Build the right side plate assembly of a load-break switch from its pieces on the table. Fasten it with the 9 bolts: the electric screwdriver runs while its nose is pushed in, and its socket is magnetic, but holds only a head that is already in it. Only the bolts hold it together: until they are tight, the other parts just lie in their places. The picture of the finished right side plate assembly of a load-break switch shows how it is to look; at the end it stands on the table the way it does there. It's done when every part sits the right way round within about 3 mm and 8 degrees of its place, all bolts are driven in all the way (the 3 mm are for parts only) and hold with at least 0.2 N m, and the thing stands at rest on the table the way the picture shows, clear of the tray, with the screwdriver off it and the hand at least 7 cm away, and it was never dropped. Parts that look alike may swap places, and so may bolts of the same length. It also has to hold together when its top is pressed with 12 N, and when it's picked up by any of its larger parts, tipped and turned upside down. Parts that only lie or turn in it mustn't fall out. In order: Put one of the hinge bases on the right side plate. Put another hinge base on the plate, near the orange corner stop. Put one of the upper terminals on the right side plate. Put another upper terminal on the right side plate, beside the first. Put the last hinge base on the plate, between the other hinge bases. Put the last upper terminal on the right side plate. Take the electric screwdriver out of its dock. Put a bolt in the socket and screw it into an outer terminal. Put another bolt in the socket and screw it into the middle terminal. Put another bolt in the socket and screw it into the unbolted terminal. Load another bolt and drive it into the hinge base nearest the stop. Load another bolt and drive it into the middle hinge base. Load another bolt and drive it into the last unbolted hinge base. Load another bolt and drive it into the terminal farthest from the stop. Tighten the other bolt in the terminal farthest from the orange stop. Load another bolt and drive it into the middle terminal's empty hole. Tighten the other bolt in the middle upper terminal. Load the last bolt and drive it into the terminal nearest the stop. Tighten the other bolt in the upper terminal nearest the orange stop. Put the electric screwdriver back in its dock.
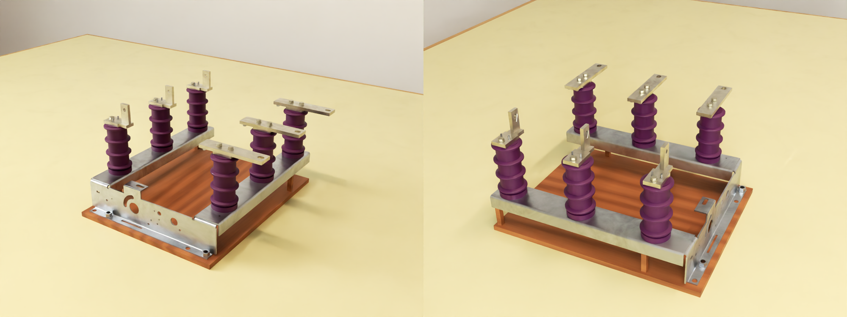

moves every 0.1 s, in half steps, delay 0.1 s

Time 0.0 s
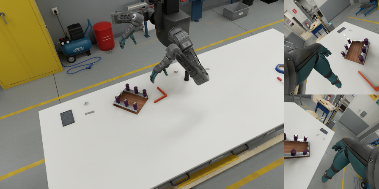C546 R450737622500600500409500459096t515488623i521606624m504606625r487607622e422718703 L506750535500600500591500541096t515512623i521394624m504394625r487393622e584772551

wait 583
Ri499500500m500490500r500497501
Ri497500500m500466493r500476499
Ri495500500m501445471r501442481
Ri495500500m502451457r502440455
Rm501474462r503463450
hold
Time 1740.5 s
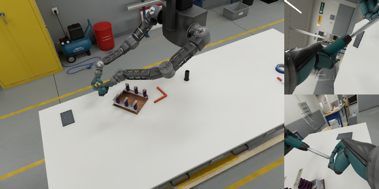C546 R386800561547558434415510448000t518539606i519551608m507544566r490542559e453756662 L399780520475568431592539506000t536437603i520464571m505466570r491468564e520736535

L498500499
L496500501
hold
L499498502i501491486
L501498504
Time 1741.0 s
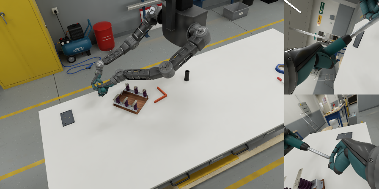C546 R386800561547558434415510448000t518539606i519551608m507544566r490542559e453756662 L399780520475568431592539506000t536437603i520464571m505466570r491468564e520735535

hold
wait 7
Rt501502499 Lr500490491
hold
Li502491486
hold
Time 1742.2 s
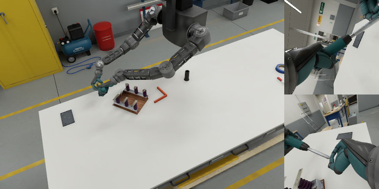C546 R386800561547558434415510448000t518539606i519551608m507544566r490542559e453756662 L399780520475568431592539506000t536437603i519464571m505466570r491468564e520736535

hold
hold
Lm500489486
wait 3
Ri500497498
hold
hold
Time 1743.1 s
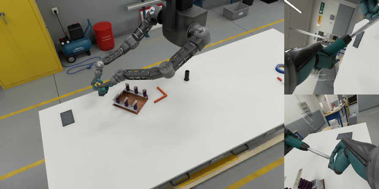C546 R386800561547558433415510448000t518539606i519551608m507544566r490542559e453756662 L399780520475568431592539506000t536437603i520464571m505466570r491468563e520736535

Lr499490491
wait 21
L498500500
L498500500499502502500
L496498499498506507500
L494496499495510512500e507500488
L492494502493512514500
L490494502492514516500
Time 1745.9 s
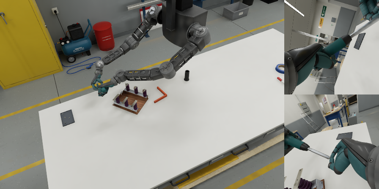C546 R386800561547558434415510448000t518539606i519551608m507544566r490542559e453756662 L398780520469565431590544501000t536437603i520464571m505466570r491468563e521736533

L490494502492514516500
L494494501495510512500
L498498500
L504502499504494493500m500489487
L508504498510482481500
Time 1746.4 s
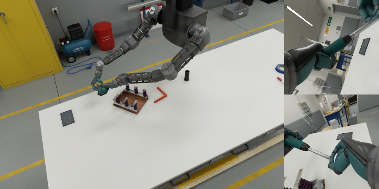C546 R386800561547558433415510448000t518539606i519551608m507544566r490542559e453756662 L396778520455557431584553489000t536437603i520464571m505466570r491468563e524737532

L510504500513476476500
L510506500514476474500r499491491
L513506501514476474500e471476526
L513504503512476474500e465468527
L509500504509480479500
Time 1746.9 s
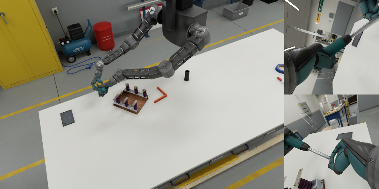C546 R386800561547558434415510448000t518539606i519551608m507544566r490542559e453756661 L400781520482571432593535511000t536437603i520464571m505466570r491468564e519734537

L507500504507488486500e482482513
L502498501500500500500
L493496498493512514500
L491498498493512514500
hold
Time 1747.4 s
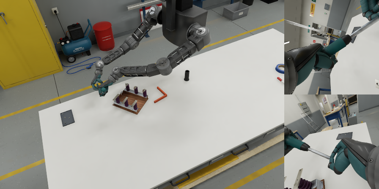C546 R386800561547558434415510448000t518539606i519551608m507544566r490542559e453757662 L401781520489573433594530517000t536437603i520464571m505466570r491468563e516731537

hold
hold
L500498500
hold
hold
Lr499490491
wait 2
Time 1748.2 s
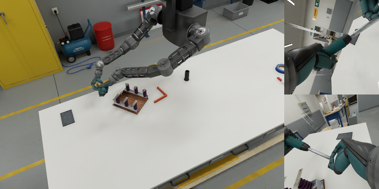C546 R386800561547558434415510448000t518539606i519551608m507544566r490542559e453757662 L400781520485572432594532514000t536437603i520464571m505466570r491468563e517731536

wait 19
Lm501489487
hold
hold
Lm500489487r500490492
hold
hold
hold
hold
hold
Lr499490491
hold
hold
hold
hold
L502500500501496496500
L504500499504492491500m499489487
L506500501505488488500
L507500504507486486500
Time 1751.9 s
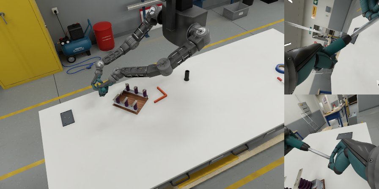C546 R386800561547558434415510448000t518539606i519551608m507544566r490542559e453757662 L401781520489574433594529517000t536437603i520464571m506466570r491468564e516731537

L507498504508486484500m500489487r499491491
L505498505506486484500
L503498503
L500498502500500500500
L495500497495510512500
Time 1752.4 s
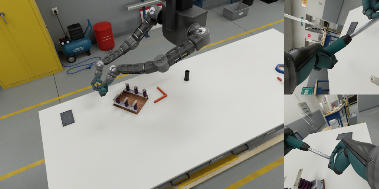C546 R386800561547558434415510448000t518539606i519551608m507544566r490542559e453757662 L403781521505578437594517529000t536437603i520464571m505466570r491468564e512728544

L488498495491518521500
L484498494487522524500e524510463
L483496496486524526500
L483494498488524526500
L487496499489522523500
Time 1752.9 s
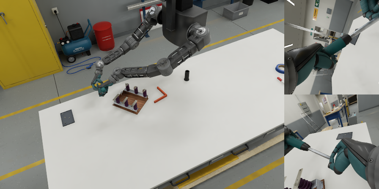C546 R386800561547558433415510448000t518539606i519551608m507544566r490542559e453756662 L399780520481570431593535511000t536437603i520464571m505466570r491468564e517731536

L492496502492514516500
L499498502
L502502501502494493500
L506504501507486486500
L505502503505488488500
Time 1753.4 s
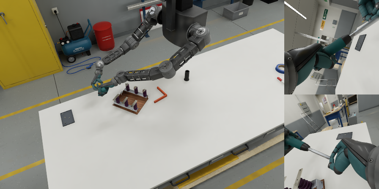C546 R386800561547558434415510448000t518539606i519551608m507544566r490542559e453756662 L398780520468565431590544500000t536437603i520464571m505466570r491468564e520733532

Lm501489487
hold
hold
hold
Lm500489487
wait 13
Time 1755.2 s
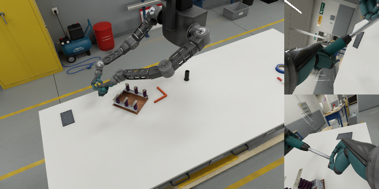C546 R386800561547558434415510448000t518539606i519551608m507544566r490542559e453756662 L399780520475568431592540506000t536437603i520464571m505466570r491468564e519732534

hold
hold
hold
hold
hold
hold
Lm499489487
hold
hold
Lm500489487
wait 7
Lm501489487
hold
hold
hold
hold
hold
R500500498m500500501
R498502500t501501499r500500501
R497504503t501501500m500500502 Lm500489487
R496506507i501498499r500500502
R496508509
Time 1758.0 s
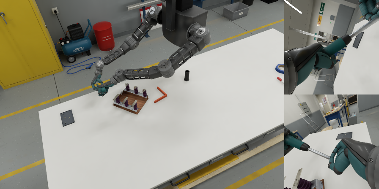C546 R386801562547558433415510448000t518538606i519551608m507544568r490542560e453756662 L399781521475568431592540506000t536437603i520464571m506466570r491468564e519732534

R495512512m500500501
R493512512
R494508510r500499501
R497504503t499501499m500500501
hold
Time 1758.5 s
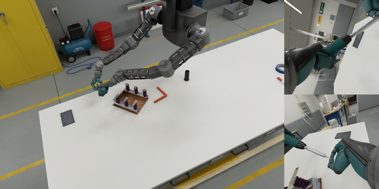C546 R384803564547558434415510448000t519539606i520550607m507544569r490541562e453756662 L399781520475567430592540506000t536437603i520464571m506466570r491468563e519732534

hold
hold
R500500500
Lr500490491
hold
hold
hold
Li502492486m499489487
hold
hold
hold
hold
Lr499490491
Lm500489487
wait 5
Lm501489487
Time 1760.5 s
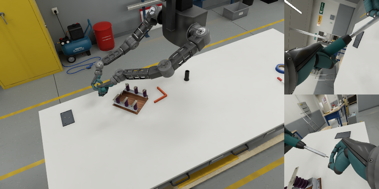C546 R384803564547558434415510448000t518539606i520550607m507544570r490541562e453756662 L399781520475567430592540506000t536437603i520464571m505466570r491468563e519732534

hold
hold
hold
Lr498491491
hold
hold
hold
Lm500489486
Li501491486r499490491
hold
hold
Lm500489487r500490491
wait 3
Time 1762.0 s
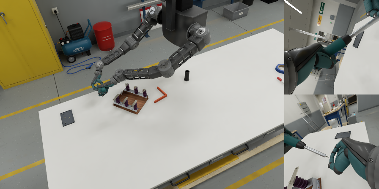C546 R384803564547558434415510448000t518539606i520550607m507544570r490541562e453756662 L399781520475567430592540506000t536437603i520464571m506466570r491468563e519732534

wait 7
Lm499489487
hold
hold
Lm500489487
hold
hold
hold
Lr499490492
Li502492486
hold
hold
hold
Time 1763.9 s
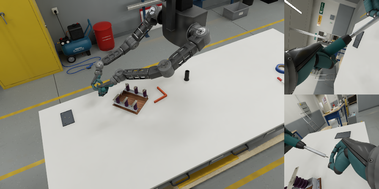C546 R384803564547558434415510448000t518539606i520550607m507544570r490541562e453756662 L399781520475567430592540506000t536437603i520464571m505466570r491468564e519732534

Lm501489487
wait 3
Lr499491491
Lm500489487
hold
hold
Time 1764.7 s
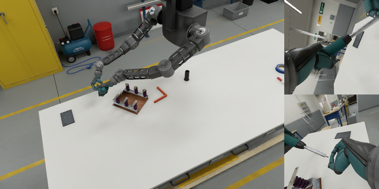C546 R384803564547558434415510448000t518539606i520550607m507544570r490541562e453756662 L399781520475567430592540506000t536437603i520464571m506466570r491468564e519732534

hold
hold
hold
hold
hold
hold
hold
hold
hold
Lm499489487
hold
hold
Lm500489487
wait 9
Li501491486m501489487
hold
hold
hold
hold
hold
Lm500489487
L501496498
L502490493
